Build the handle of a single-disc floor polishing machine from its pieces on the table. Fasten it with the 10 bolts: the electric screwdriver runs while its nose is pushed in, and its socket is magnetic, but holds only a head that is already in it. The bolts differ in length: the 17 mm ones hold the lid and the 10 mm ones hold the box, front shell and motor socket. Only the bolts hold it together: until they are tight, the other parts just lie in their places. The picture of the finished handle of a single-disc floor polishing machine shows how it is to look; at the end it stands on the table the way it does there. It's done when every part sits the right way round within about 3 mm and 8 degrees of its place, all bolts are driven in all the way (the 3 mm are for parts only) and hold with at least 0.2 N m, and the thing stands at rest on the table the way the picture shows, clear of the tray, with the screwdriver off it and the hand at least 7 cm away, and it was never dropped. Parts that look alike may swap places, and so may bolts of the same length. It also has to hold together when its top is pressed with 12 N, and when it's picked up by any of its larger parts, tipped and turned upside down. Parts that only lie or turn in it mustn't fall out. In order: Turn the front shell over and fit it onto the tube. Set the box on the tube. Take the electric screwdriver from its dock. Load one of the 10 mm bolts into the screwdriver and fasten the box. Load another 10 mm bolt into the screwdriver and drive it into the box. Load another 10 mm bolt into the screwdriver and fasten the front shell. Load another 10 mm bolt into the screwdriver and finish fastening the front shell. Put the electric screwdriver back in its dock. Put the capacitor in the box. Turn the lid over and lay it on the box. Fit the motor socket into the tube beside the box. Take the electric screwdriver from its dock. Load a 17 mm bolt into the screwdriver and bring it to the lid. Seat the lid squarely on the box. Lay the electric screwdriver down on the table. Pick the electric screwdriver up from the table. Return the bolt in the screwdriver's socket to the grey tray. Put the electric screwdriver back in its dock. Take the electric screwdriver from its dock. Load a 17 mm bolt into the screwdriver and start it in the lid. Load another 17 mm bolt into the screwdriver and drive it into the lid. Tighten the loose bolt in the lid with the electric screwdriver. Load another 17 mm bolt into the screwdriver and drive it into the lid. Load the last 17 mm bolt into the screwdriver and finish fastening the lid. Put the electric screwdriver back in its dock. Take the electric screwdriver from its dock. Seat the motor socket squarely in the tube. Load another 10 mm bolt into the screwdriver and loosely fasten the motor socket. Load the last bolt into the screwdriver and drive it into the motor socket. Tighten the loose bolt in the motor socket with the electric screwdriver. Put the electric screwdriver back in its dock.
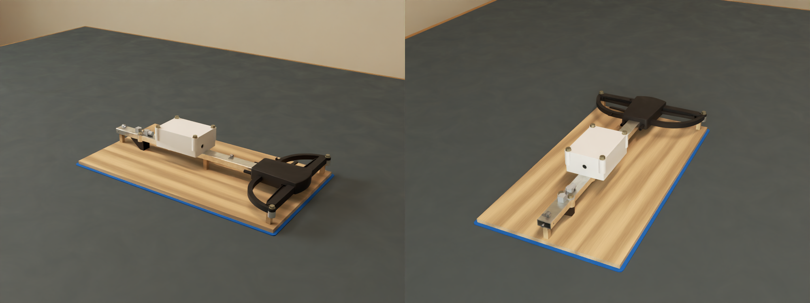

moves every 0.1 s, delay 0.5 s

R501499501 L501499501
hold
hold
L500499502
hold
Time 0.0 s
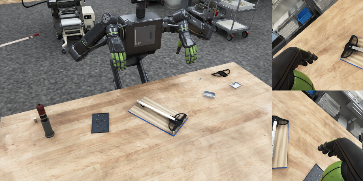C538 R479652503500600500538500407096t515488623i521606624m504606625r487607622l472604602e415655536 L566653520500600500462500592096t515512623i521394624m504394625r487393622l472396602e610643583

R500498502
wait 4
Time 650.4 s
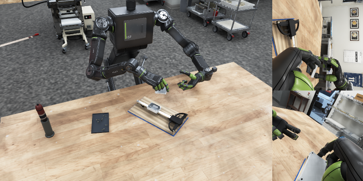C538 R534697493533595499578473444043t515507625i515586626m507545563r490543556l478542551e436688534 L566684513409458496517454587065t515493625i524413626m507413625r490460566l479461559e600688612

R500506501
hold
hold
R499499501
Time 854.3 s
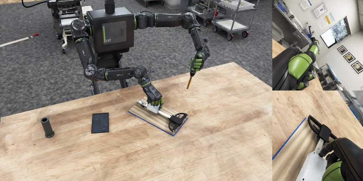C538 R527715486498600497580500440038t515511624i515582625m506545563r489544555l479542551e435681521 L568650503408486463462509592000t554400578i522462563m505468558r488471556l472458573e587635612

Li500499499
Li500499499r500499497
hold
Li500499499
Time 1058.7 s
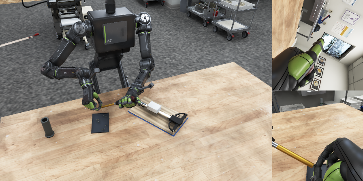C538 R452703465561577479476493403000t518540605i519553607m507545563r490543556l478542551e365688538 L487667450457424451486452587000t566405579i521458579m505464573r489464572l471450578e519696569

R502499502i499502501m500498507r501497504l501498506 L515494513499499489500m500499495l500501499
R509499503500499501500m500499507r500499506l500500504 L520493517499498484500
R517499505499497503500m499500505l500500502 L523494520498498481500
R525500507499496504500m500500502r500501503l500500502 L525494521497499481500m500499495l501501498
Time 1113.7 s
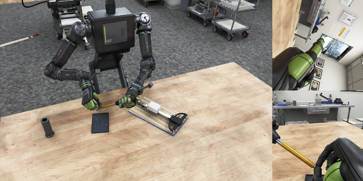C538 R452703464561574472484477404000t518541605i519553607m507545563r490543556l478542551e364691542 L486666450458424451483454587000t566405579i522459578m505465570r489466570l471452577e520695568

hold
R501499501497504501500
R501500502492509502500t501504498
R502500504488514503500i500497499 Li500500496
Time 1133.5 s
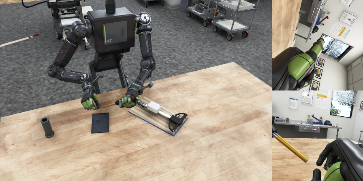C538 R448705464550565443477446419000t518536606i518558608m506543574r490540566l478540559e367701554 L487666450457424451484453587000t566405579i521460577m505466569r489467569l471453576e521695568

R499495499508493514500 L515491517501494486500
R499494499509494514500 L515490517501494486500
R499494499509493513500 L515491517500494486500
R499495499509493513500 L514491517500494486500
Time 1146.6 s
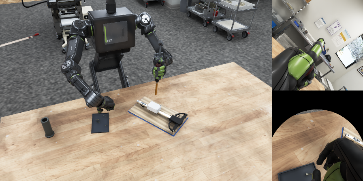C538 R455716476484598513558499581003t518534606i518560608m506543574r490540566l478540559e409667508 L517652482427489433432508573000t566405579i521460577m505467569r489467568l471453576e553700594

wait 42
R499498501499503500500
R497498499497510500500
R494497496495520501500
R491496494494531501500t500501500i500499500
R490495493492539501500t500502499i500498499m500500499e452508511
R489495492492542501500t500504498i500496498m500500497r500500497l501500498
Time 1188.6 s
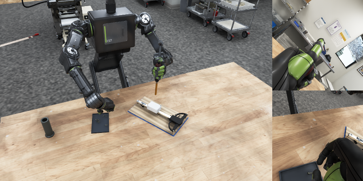C538 R454721476483598512557500582003t517534606i518560608m506543574r490540566l479539560e412648504 L517652482427489433432508573000t566405579i521460577m505467569r489467568l471453576e554700594

R500504501
hold
Ri499501501
hold
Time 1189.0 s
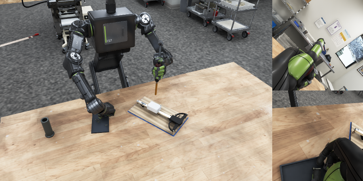C538 R454729476483598512557500582003t517534606i518560608m506543574r490540566l479539560e415654505 L517652482427489433432508573000t566405579i521460577m505467569r489467568l471453576e554700594

hold
hold
hold
Rt500502499i500499500m500500499r500500499l500501499
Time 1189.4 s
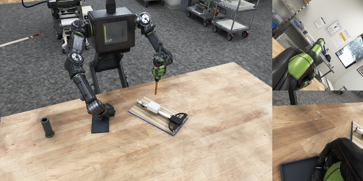C538 R454730476483598513557499582002t518534606i518559607m506543574r490540566l479539560e416655505 L517652482427489433432508573000t566405579i521460577m505467569r489467568l471453576e554700594

R499502501t500505498i500496499m500500497r500500497l500500498
Rt501506497i501495498l501500497
R499502501m500500497r500500497l501500497
R500500502499500500500t500503499i500498499m500500497r500500497
Rm500500497r500500497l500500497
Rt500502500i500499500m500500497r500500497
Rt500502500i500498500m500500497r500500497l500500498
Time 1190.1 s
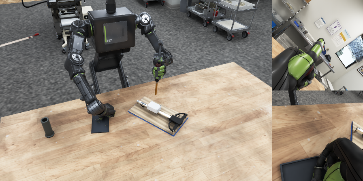C538 R454730476483598513557499582000t518539604i519555605m506543572r490540564l479539557e416655505 L517652482427489433432508573000t566405579i521460577m505467569r489467568l471453576e554700594

Rt500503500i500497500m500500497r500501497l500501498
R500500501m500500497
Rt500504499m500500497
Ri500496499m500501498r499501499l500501499
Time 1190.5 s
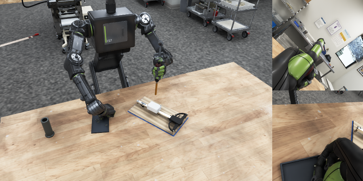C538 R454730476483598512557500582000t518540603i519554605m507543568r490540560l479539554e415655505 L517652482427489433432508573000t566405579i521460577m505467569r489467568l471453576e554700594

hold
Rm500501499r500501499l500501499
Ri501496498r500501499l500501499
R499499501
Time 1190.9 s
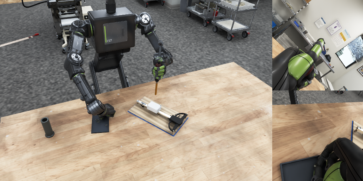C538 R454730476483598512557500582000t518541604i519554606m507544564r490541558l479540552e415655505 L517652482427489433432508573000t566405579i521460577m505467569r489467568l471453576e554700594

R499497501r500501499
R499495501
R499492501t500505498
R500490502
R500490502
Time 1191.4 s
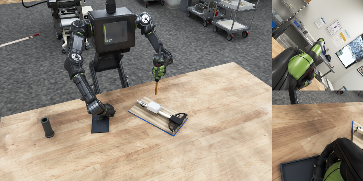C538 R454730476483598512557500582000t518541605i519554606m507545563r490542556l478542551e415655505 L517652482427489433432508573000t566405579i521460577m505467569r489467568l471453576e554700594

Ri501495498
hold
hold
hold
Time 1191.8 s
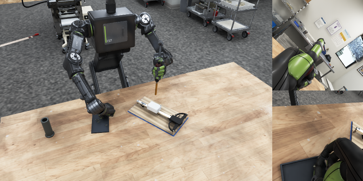C538 R454728476483598512557500582000t518541605i519554607m507545563r490543556l478542551e414653505 L517652482427489433432508573000t566405579i521460577m505467569r489467568l471453576e554700594

Rt501505497
hold
hold
hold
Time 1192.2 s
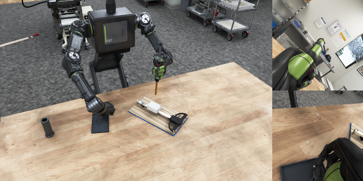C538 R454727476483598512557500582000t518541605i520554607m507545563r490543556l478542551e413652505 L517652482427489433432508573000t566405579i521460577m505467569r489467568l471453576e554700594

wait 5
R500496502 L498499499501500501500
R500491502 L495501497501500504500
R498487503498504500500 L491504492501501509500
R495484506495509499500 L486507487501501514500
R492485511493515497500 L482508484501501517500m500499495
R490488515491522495500 L480509484502502518500
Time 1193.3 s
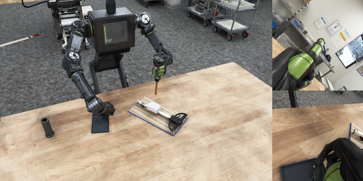C538 R454726477483598512557500582000t518541605i520554607m507545563r490543556l478542551e413652505 L517652482427489433432507573000t566405579i521460577m505467569r489467568l471453576e553700594

R488491518490526493500 L481509483502502519500
R488491518489528492500e438484521 L481508482501503520500i500500496r500499496
R489492517490529491500 L481509481501504520500e470501487
R491492515491529490500e451490527 L482509481501505519500
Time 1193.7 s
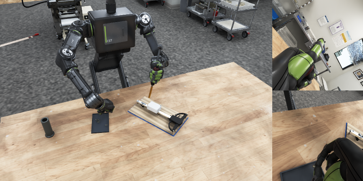C538 R453721479486599508566504575000t518541605i520554607m507545563r490543556l478542551e399645505 L512654477429476434433493574000t566405579i521460577m505467569r489467568l471453576e541705590

R491495514492529489500 L482511481501505519500e482500484
R492491511492529488500i500496497e461498529 L481505481500506520500l500501498
R493494510494527488500e467507528 L482508482500506518500
R495494506496521490500 L486506486500505514500e494491487
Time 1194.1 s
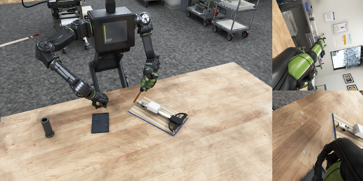C538 R448717485498600495591504541000t518541605i520554607m507545563r490543556l478542551e372638513 L504658468436457437442474577000t566405579i521460577m505467569r489467568l471453576e527706585

R497495504497517492500t502505498e484507516 L489505489500505511500
R499494502497516492500 L491501491499505510500r500499496e499487490
R498498503498516491500e484521518 L490508490501505510500
R499493500498516490500 L488499490499505510500e500482487
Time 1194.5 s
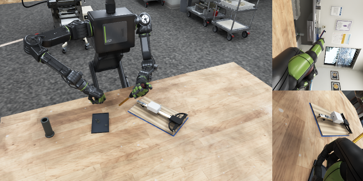C538 R444715489511598482599488497000t518541605i519554607m507545563r490543556l478542551e356637525 L495663459446438443460459582000t566405579i521460577m505467569r489467568l471454576e520705579

R496498500499518491500e487525519 L489508489500505509500m500499495
R498493497498518489500 L493500491499503508500e503481487
R498498496499519489500t500504498e493520513 L495507494501503506500
R501494493498520487500 L496497497499502505500e501486492
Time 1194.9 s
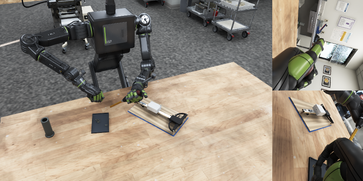C538 R444712489518595476595477478000t519541605i519554607m507545563r490543556l478542551e349641532 L492663455451430447472456585000t566405579i521460577m505467569r489468568l471454576e520702574

R500498491499522485500 L498504498501501503500i501500496
R502492487499524482500
R502493485500525480500
R503493483501525479500
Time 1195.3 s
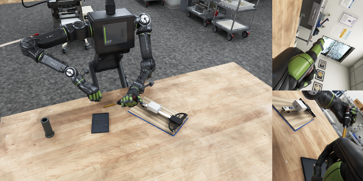C538 R443711488525592469581463455000t519541605i519554607m507545563r490543556l478542551e345648538 L488665451457424451482454587000t566405579i521460577m505467568r489468568l471454576e521696569

R504494480502524478500
R505494479503523478500
R505493478503522478500
R506492478504520478500
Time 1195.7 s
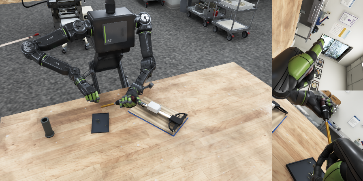C538 R444709481536583457545445430000t519541605i519554607m507545563r490543556l478542551e346656539 L487667450459423451484453587000t566405579i522460576m505467568r489468568l471454576e521695568

R508492481503516482500
R511491486502512487500
R511492493501507493500
R509493497501503497500
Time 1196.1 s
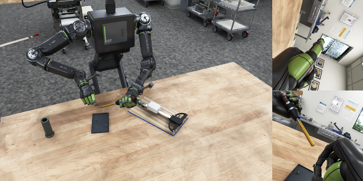C538 R446707472544574449506441420000t519542605i519554607m507545563r490543556l478542551e351666536 L487667450459424451484453587000t566405579i522460576m505467568r489468568l471454576e521695568

R505495500
R502497501
hold
Ri501495497
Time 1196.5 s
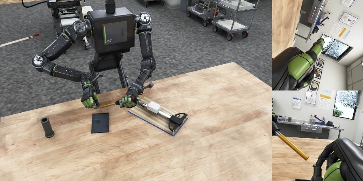C538 R450703465549566443479446419000t519542605i519554607m507545563r490543556l478542551e358674532 L487667450459424451484453587000t566405579i522460576m505467568r489468568l471454576e521695568

hold
hold
hold
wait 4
Rt499504498
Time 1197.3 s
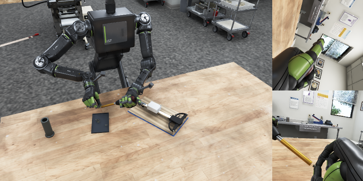C538 R451703465549566443478446418000t519542605i519554607m507545563r490543556l478542551e360674532 L487667450459424451484453587000t566405579i522460576m505467568r489468568l471454576e521695568

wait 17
R503498502
R505497502500501500500
R505497501
R503497501
hold
R501498501
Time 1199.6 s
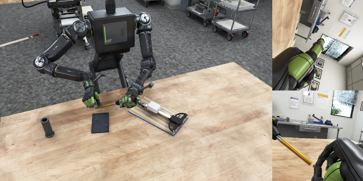C538 R451703465549566443478446418000t518542605i519554607m507545563r490543556l478542551e360674531 L487667450459424451484453587000t566405579i522460576m505467568r489468568l471454576e521695568

R501498499
R501498498
R500498499 L500498501500500501500
R500498500 L500498501
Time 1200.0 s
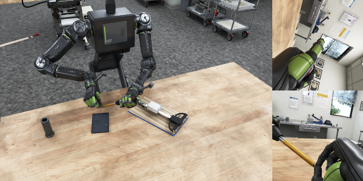C538 R452702465549566443477447419000t518542605i519554607m507545563r490543556l478542551e361675531 L487667450459424451484453587000t566405579i522460576m505467568r489468568l471454576e521695568

R500498500
Li500500496
hold
hold
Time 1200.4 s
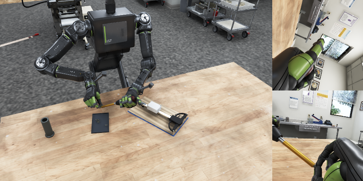C538 R452702464549566443477447419000t518542605i519554607m507545563r490543556l478542551e361675531 L487667450459423451484453587000t566405579i522460576m505467568r489468568l471454576e521695568

hold
R500498501504499499500
R500498501511496497500
R500498501516494496500
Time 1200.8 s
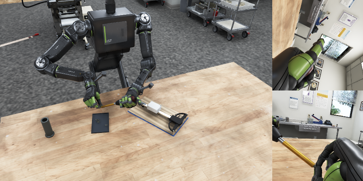C538 R452702464549566443477447419000t518541605i519554607m507545563r490543556l478542551e361675531 L487666450459423451484453587000t566405579i522461576m505467568r489468568l471454576e521695567

R501499501518494495500
R501498500518494495500
R501498500518494496500
R501498501514495497500
R501498502507497498500t501504498
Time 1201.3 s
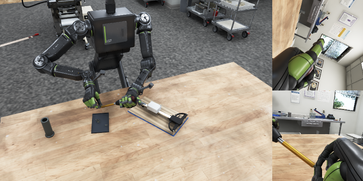C538 R452702464554571455480459411000t518541605i519554607m507545563r490543556l478542551e359671530 L487666450459423451484453587000t566406579i522461576m505467568r489468568l471454576e521695567

hold
Lr500499496
hold
R501499500502499500500
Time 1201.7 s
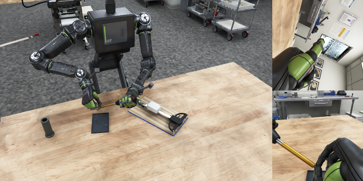C538 R453702465561576478486484402000t517541605i519554607m507545563r490543556l478542551e357665529 L487666450459423451484453587000t566406579i522461576m505467568r489468568l471454576e521695567

R500500500509495498500
R500500500515492497500
R500499500517491496500
R501499500517491496500
R500499501517491496500
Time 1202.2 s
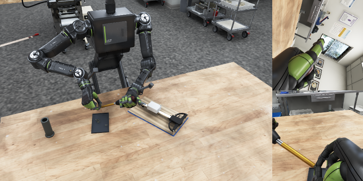C538 R453702465562576481487487402000t518541605i519554607m507545563r490543556l478542551e356664529 L487666450459423451484453587000t566406579i522461576m505467568r489468567l471454576e521695568

R501499501514492496500
Lm500498495
R501499502502499500500
hold
